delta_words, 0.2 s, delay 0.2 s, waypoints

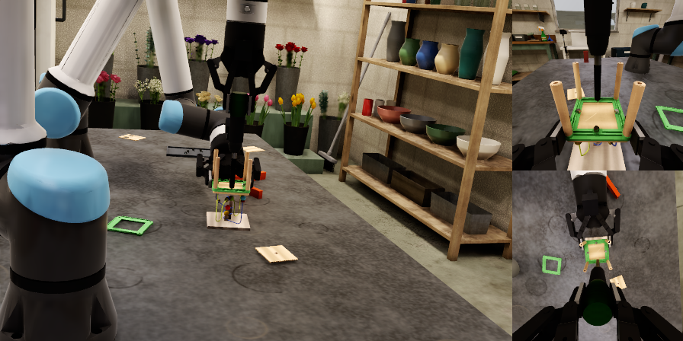R -15 181 1168, 0 100 -1, 100 0 2, 34. L -21 358 1219, 11 26 -96, -99 0 -11, 74. Camera 439, 3 26 97, 100 -10 0

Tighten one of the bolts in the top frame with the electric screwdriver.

R down 4 near 1 tipaway 0 close 10 L away 1 tipaway 0 close 9
